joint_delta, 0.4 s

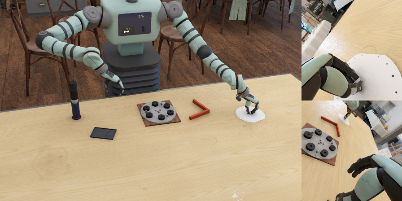R joints 56 71 -52 110 105 -60 3, 475 -197 193, 1 0 -100, 50 87 0, 46, tips 13 10 105, 20 69 105, 6 69 105. L joints 42 31 0 46 17 -86 97, 573 518 15, 0 1 -100, -26 -96 -1, 7, tips 13 -30 104, 18 -49 105, 3 -49 105. Torso joints 265. Base. Camera 1901 -444 1050, -81 24 -53, 28 96 2

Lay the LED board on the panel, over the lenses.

R501499500498500499500500t500500500i500500500m500500500 L504499497489497509500495t500495500i500505500m500505500
